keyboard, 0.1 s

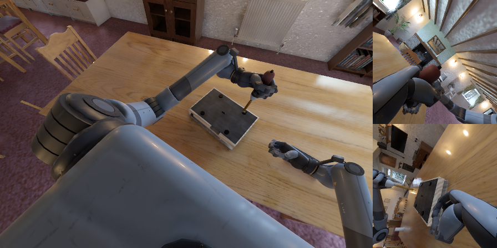R 364 541 163, -99 -3 11, 8 49 87, 0, tips 18 39 107, 24 50 108, 6 44 72, -13 41 65. L 279 335 277, 10 -2 -100, -100 2 -10, 0, tips 38 -57 105, 24 -36 71, 6 -35 70, -12 -31 64. Base. Head 35 62. Camera 650, 0 88 47, 100 0 0

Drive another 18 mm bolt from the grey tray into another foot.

L> a10 f2 w20
